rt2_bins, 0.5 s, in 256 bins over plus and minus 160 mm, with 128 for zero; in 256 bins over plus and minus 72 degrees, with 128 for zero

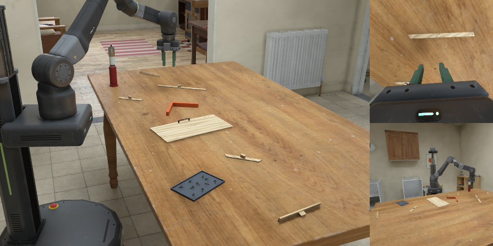R 508 477 909, 0 1 -100, 97 -26 0, 40. Base. Camera 490 -1494 1420, 5 92 -39, 100 -5 0

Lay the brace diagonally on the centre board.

0 161 169 81 128 127 170 162 128 128 128
